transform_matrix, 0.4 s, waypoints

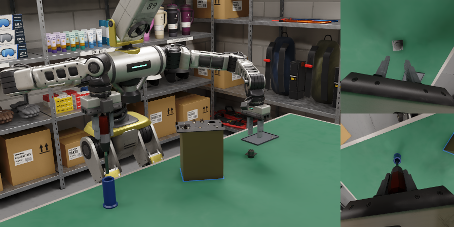R 384 -347 1004, 0 0 -100, 9 100 0, 33. L 463 290 854, 1 0 -100, -100 8 -1, 40. Base. Camera 1397 -947 1420, -73 62 -30, 66 75 -4
right matrix: -0.996 0.087 -0.003 0.384 0.087 0.996 -0.001 -0.347 0.003 -0.001 -1.000 1.004; gripper: 0.033
left matrix: -0.084 -0.996 0.005 0.463 -0.996 0.084 -0.001 0.290 0.000 -0.005 -1.000 0.854; gripper: 0.040
base: 0.000 0.000 0.000

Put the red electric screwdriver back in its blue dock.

right matrix: -0.996 0.085 0.003 0.385 0.085 0.996 -0.003 -0.348 -0.003 -0.002 -1.000 0.960; gripper: 0.023
left matrix: -0.083 -0.997 0.001 0.463 -0.996 0.083 -0.013 0.290 0.013 -0.002 -1.000 0.854
base: 0.000 0.000 0.001
